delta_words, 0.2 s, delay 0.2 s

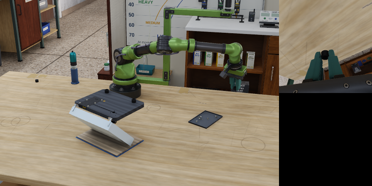R 459 729 1741, 17 94 30, -79 -5 61, 17. Camera 840, 0 40 92, 100 1 0

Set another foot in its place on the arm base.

R left 58 up 69 near 43 tipnear 1 cw 21 tipleft 9 close 17
